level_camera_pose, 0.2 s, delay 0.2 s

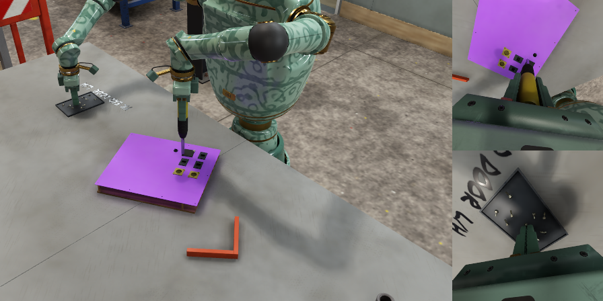R -514 957 1457, 0 100 -1, 25 -1 -97, 2. L -96 782 1145, -1 100 -1, -2 1 100, 30. Base. Camera 972, 3 63 78, 100 -4 0
R372739614500600499525499403002 L476695536499600499498501600030 B500500500

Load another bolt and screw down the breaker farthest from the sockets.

R371739614500600499525499403000 L476697536501600500498500600020
